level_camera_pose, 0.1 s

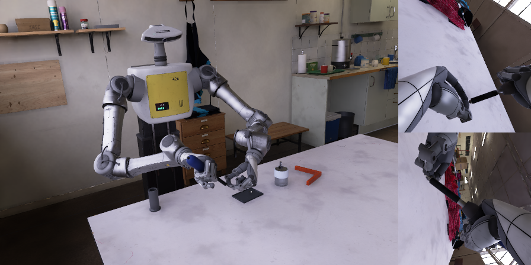R -3 460 876, 7 58 -81, 89 -40 -21, 0, tips 22 64 115, 22 41 72, 5 41 72, -10 34 69. L 69 510 994, -89 38 -24, -38 -34 86, 0, tips 19 -45 122, 21 -57 123, 7 -49 68, -11 -47 61. Base. Camera 1427, -2 29 96, 100 7 0
R499615469507558419589460479000t500500500i500500500m500500500r500500500 L517627498411538476462466586000t500500500i500500500m500500500r500500500 B500500500

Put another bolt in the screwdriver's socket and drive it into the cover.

R499615469507559419589460479000t501507495i500506490m500509490r499511487 Lt503493497i501507495
